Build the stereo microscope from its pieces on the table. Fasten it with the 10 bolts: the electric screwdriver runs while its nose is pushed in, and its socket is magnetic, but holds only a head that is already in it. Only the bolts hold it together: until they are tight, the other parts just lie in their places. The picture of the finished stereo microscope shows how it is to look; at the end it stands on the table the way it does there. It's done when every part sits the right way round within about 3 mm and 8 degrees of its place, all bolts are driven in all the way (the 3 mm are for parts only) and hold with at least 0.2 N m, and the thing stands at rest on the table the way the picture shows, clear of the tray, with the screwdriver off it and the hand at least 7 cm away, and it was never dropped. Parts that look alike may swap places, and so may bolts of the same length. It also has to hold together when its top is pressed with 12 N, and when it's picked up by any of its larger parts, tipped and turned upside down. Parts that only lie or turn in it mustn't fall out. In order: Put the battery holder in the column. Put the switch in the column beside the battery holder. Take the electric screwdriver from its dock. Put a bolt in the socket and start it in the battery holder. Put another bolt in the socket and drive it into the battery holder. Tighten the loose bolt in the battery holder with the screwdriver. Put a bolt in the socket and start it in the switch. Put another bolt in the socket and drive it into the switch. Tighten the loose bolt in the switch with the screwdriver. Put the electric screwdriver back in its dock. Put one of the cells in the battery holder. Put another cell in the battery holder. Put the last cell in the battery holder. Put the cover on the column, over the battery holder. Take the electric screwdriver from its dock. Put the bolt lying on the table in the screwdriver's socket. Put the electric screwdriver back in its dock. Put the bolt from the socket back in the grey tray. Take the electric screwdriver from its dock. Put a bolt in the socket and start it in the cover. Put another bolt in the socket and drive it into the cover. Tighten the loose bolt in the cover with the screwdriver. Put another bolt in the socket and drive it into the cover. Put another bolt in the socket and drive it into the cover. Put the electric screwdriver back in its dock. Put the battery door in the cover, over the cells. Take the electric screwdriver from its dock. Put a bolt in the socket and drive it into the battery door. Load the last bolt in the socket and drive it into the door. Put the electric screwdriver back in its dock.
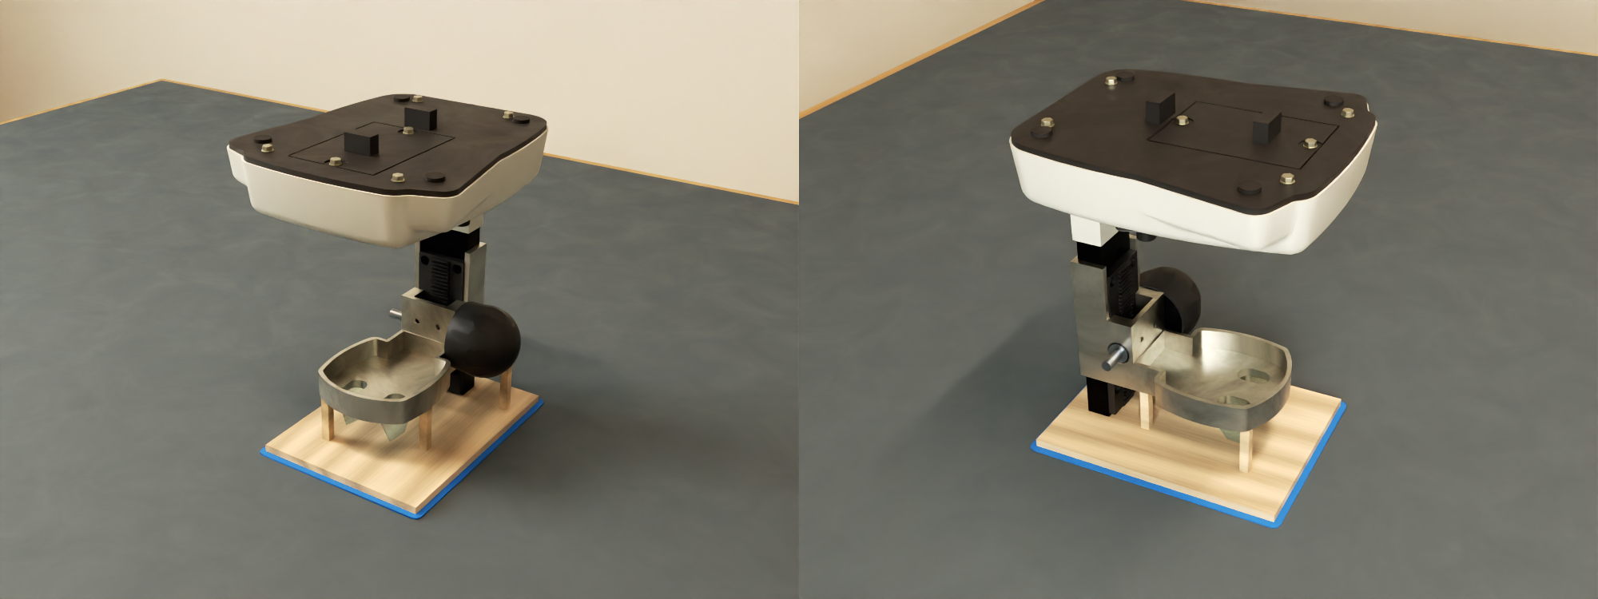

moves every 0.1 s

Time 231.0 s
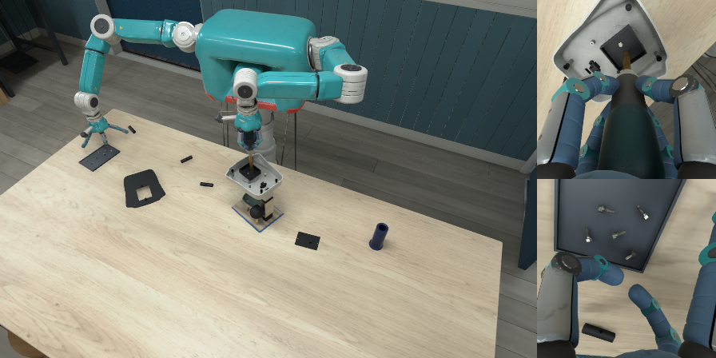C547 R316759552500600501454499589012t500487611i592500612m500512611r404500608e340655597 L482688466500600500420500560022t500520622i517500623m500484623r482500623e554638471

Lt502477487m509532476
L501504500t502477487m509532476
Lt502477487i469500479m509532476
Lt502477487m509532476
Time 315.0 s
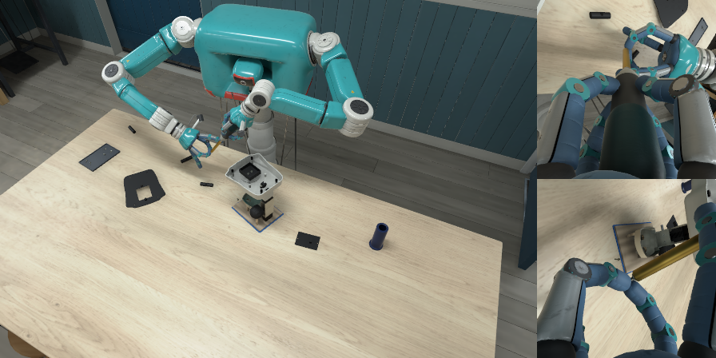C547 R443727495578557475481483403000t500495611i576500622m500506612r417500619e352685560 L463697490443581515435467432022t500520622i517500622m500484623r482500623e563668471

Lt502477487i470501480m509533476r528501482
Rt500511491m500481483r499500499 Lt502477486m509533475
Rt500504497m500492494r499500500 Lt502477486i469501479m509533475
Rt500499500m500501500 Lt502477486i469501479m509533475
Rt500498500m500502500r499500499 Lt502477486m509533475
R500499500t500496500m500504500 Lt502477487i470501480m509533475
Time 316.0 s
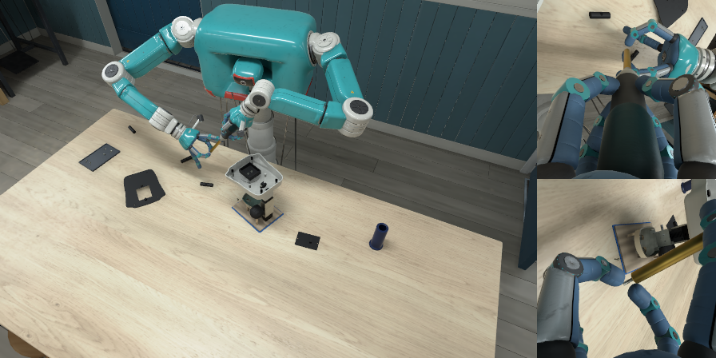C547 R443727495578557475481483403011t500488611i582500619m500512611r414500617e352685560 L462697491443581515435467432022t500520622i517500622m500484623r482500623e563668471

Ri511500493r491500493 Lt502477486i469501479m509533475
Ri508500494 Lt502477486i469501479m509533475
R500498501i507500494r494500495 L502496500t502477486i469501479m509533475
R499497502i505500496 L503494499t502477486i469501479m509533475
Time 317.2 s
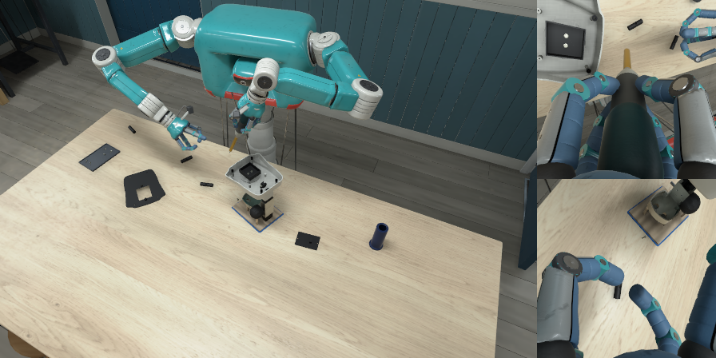C547 R432720500571567477448528420012t500488611i596500609m500513612r405500609e345670565 L476679477463592512409466477022t500520622i517500622m500484623r482500623e565650470

R484487510534533498500e494471504 L529487462483542484500t502477487i469501479m509533475r528501482
R484488511533534499500 L529492461486542484500t502477487i469501479m509533475r528501482
R483488510532535499500 L525498465490538485500t502477487i469501479m509533475r528501482e494482501
R484488510530535499500 L519505472494531487500t502477487i469501479m509533475r528501482e496481502
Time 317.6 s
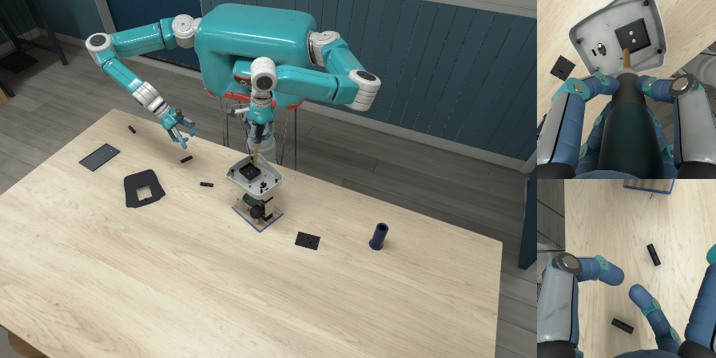C547 R423715505560577480420558484012t500488611i596500609m500513612r405500609e343659568 L490676459493600504412492546022t500520622i517500622m500484623r482500623e563642470

R484488510529536499500 L511511483497519492500t502477486m509533475e498487502
R484488511528538500500 L504516494498508497500t502477486m509533475
R484488511527538501500 L501515501t502477486m509533475
R484487510526539501500 L501513502t502477487i469501479m509533475r528501482
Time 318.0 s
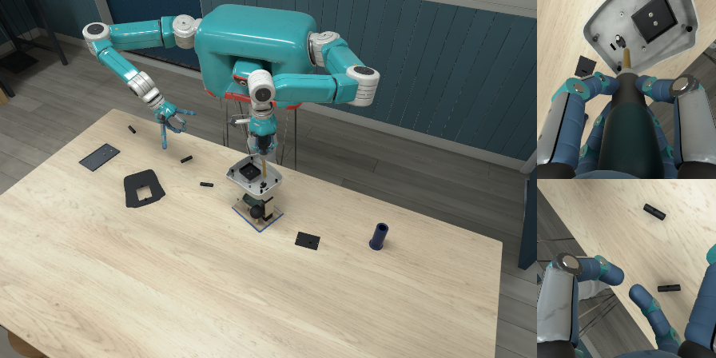C547 R416711509550585484431551551012t500488611i596500609m500513612r405500609e342651571 L493683454501600502421500561022t500520622i517500622m500484623r482500623e562640471

R483488510525540501500 L500507501t502477487i469501479m509533475r528501482
R483488510523541502500 L500501501t502477487i469501479m509533475r528501482
R483488510522542502500e500482508 Lt502477486m509533475
R483487510520542503500 Lt502477486m509533475
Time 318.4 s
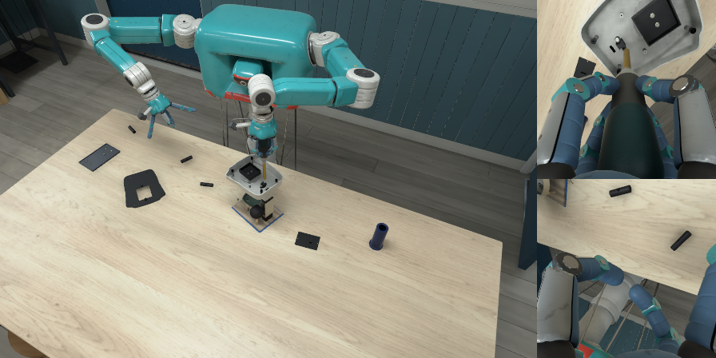C547 R408707513539591487476523594012t500488611i596500609m500513612r405500609e342644575 L493685454501600501421500561022t500520622i517500622m500484623r482500623e563641470

R483487510519543503500 Lt502477486m509533475
R483488510518543503500 Lt502477487i469501479m509533475r528501482
R483488509517544504500 Lt502477487i469501479m509533475r528501482
R484488509515544505500 Lt502477486m509533475
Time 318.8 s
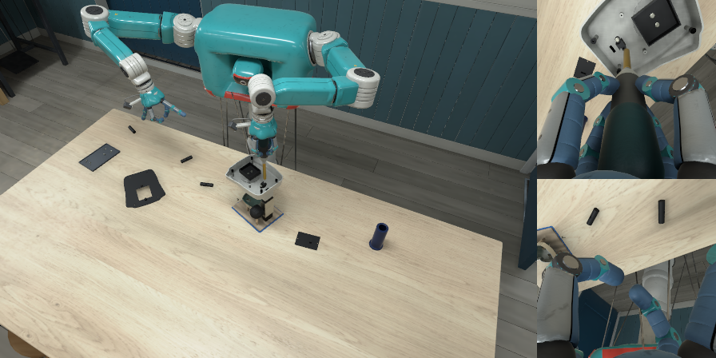C547 R400702517527596491539497592012t500488611i596500609m500513612r405500609e342638578 L493685454501600501421500561022t500520622i517500622m500484623r482500623e563641470

R485488510513544505500 Lt502477486m509533475
R486488510512545505500 Lt502477486m509533475
R485488510511545505500e502489505 Lt502477487i469501479m509533475r528501482
R485489509509545506500 Lt502477487i469501479m509533475r528501482
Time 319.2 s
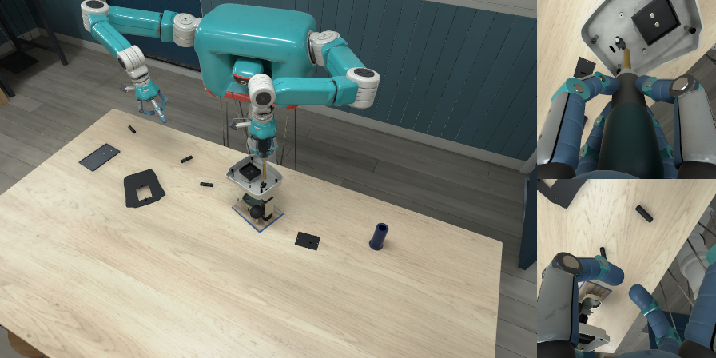C547 R394698520516599495584489554012t500488611i596500609m500513612r405500609e343634581 L493685454501600501421500561022t500520622i517500622m500484623r482500623e563641470

R484489509507546507500 Lt502477486m509533475
R483489510506545507500 Lt502477486m509533475
R486490509505538506500 Lt502477486m509533475
R490492507503528505500 Lt502477487i469501479m509533475r528501482
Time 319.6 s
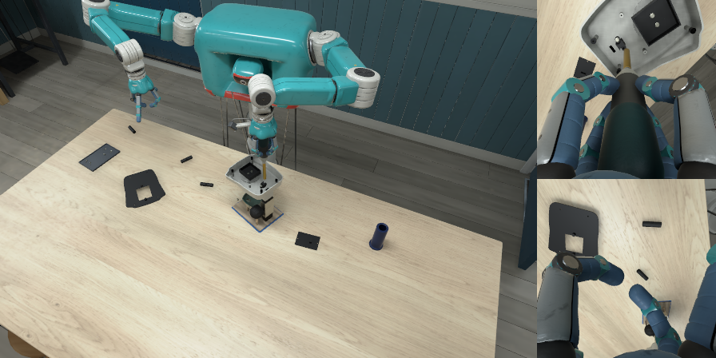C547 R386694525503600499599497484012t500488611i596500609m500513612r405500609e343631584 L493685454501600501421500561022t500520622i517500622m500484623r482500623e563641470

R495495504501516503500 Lt502477487i469501479m509533475r528501482
Lt502477486m509533475
R500498501500501500500 Lt502477486m509533475
Lt502477486m509533475
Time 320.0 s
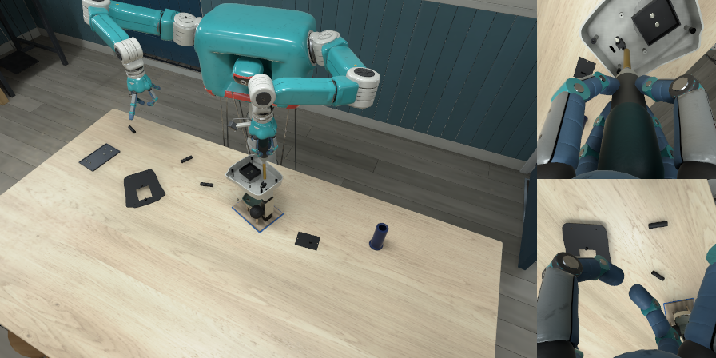C547 R384693525500600500595500470012t500488611i596500609m500513612r405500609e343631584 L493685454501600501421500561022t500520622i517500622m500484623r482500623e563641470

Lt502477487i469501479m509533475r528501482
Lt502477487i469501479m509533475r528501482
Lt502477486m509533475
Lt502477486m509533475
Lt502477486m509533475
Lt502477487i469501479m509533475r528501482
Lt502477487i469501479m509533475r528501482
Lt502477486i469501479m509533475r528501482
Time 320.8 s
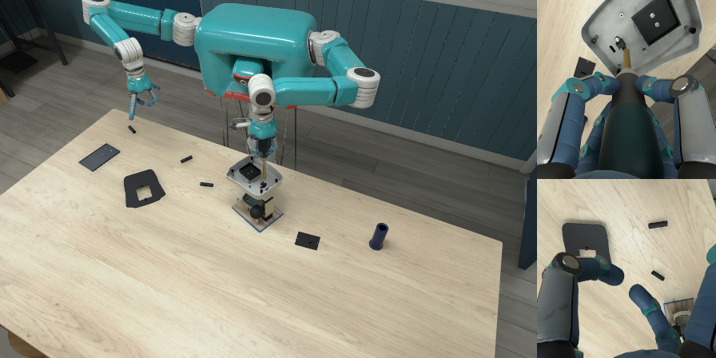C547 R384693525500600500595500470012t500488611i596500609m500513612r405500609e343631584 L493685454501600501421500561022t500520622i517500622m500484623r482500623e563641470

Lt502477486i469501479m509533475r528501482
Lt502477486i469501479m509533475r528501482
Lt502477486i469501479m509533475r528501482
Lt502477487i469501479m509533475r528501482
Lt502477487i469501479m509533475r528501482
Lt502477486i469501479m509533475r528501482
Lt502477486i469501479m509533475r528501482
Lt502477486i469501479m509533475r528501482
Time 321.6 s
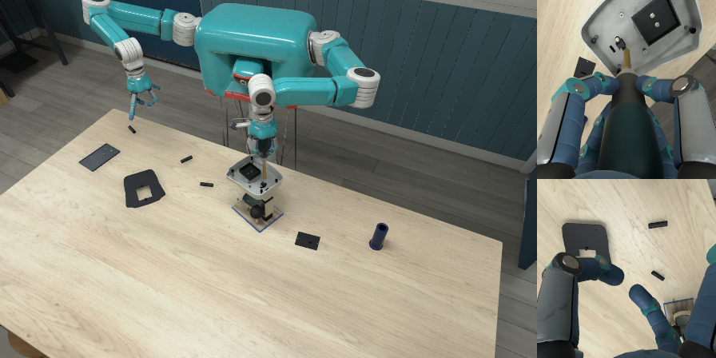C547 R384693525500600500595500470012t500488611i596500609m500513612r405500609e343631584 L493685454501600501421500561022t500520622i517500622m500484623r482500623e563641470

L501498500t502477486i469501479m509533475r528501482
L501500498t502477486i469501479m509533475r528501482
L501501498t502477487i469501479m509533475r528501482
L501501499t502477487i469501479m509533475r528501482
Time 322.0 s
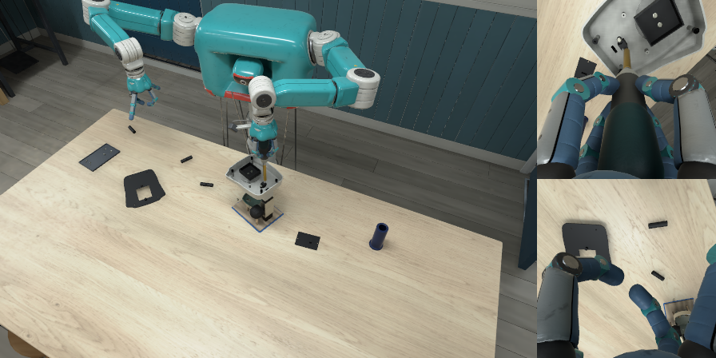C547 R384693525500600500595500470012t500488611i596500609m500513612r405500609e343631584 L493686453501600501421500561022t500520622i517500622m500484623r482500623e563642470

L501501500t502477486i469501479m509533475r528501482
L501501500t502477486i469501479m509533475r528501482
L501500501t502477486i469501479m509533475r528501482
L501500501t502477486i469501479m509533475r528501482
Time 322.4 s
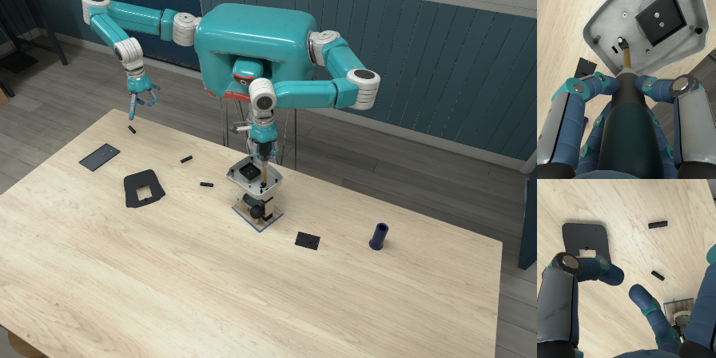C547 R384693525500600500595500470012t500488611i596500609m500513612r405500609e343631584 L494688453501600501421500561022t500520622i517500622m500484623r482500623e563642470

L501500501t502477487i469501479m509533475r528501482
L501501501t502477487i469501479m509533475r528501482
L501501501t502477487i469501479m509533475r528501482
L501501502t502477487i469501479m509533475r528501482
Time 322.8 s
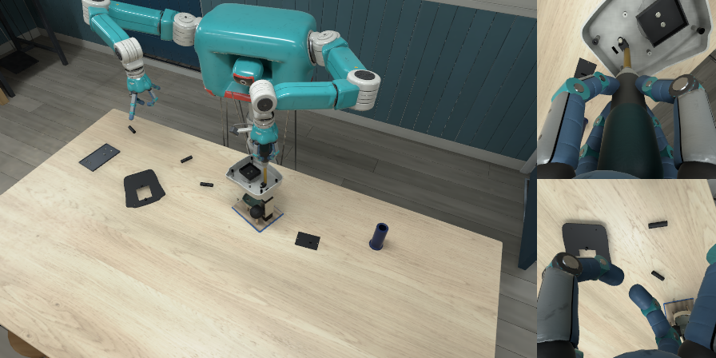C547 R384693525500600500595500470012t500488611i596500609m500513612r405500609e343631584 L494689453501600501421500561022t500520622i517500622m500484623r482500623e564643470

L500498501t502477487i469501479m509533475r528501482
Lt502477487i469501480m509533475r528501482
L500498501t502477487i469501479m509533475r528501482
Lt502477487i469501479m509533475r528501482
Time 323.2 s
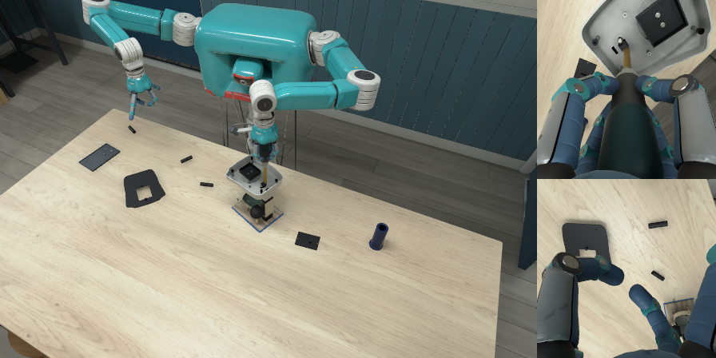C547 R384693525500600500595500470012t500488611i596500609m500513612r405500609e343631584 L494689453501600501421500561022t500520622i517500622m500484623r482500623e564643470

Lt502477487i469501479m509533475r528501482
Lt502477487i469501479m509533475r528501482
Lt502477487i469501479m509533475r528501482
Lt502477487i469501479m509533475r528501482
